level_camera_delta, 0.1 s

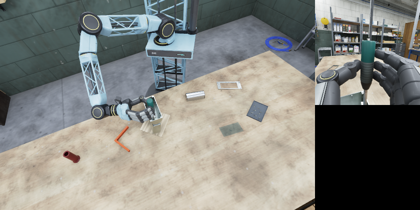R -106 657 439, 99 -12 -4, -4 0 -100, 25, tips 0 -25 175, 30 23 178, 0 23 178, -30 22 178. Base. Camera 970, -8 82 56, 100 10 0

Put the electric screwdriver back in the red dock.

R499494500500500500485t500523491i500488497m500487496r500488496 B500500500
